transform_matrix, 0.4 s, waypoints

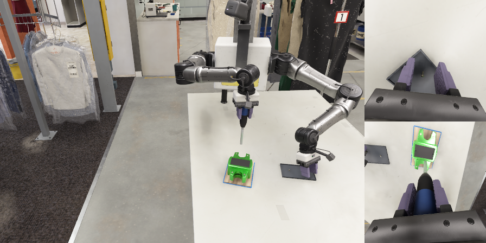R 571 22 315, 0 0 -100, 27 -96 0, 31. L 557 337 32, 24 20 -95, 65 -76 0, 40. Base. Camera 1610 -19 878, -84 -18 -50, -20 98 -3
right matrix: 0.963 0.268 0.001 0.571 0.268 -0.963 -0.002 0.022 0.000 0.002 -1.000 0.315; gripper: 0.031
left matrix: 0.724 0.646 0.244 0.557 0.613 -0.764 0.203 0.337 0.317 0.003 -0.948 0.032; gripper: 0.040
base: 0.000 0.000 0.000

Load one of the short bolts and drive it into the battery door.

right matrix: 0.963 0.268 0.001 0.572 0.268 -0.963 -0.002 0.022 0.001 0.002 -1.000 0.316; gripper: 0.000
left matrix: 0.725 0.644 0.244 0.557 0.612 -0.765 0.200 0.337 0.316 0.004 -0.949 0.032; gripper: 0.030
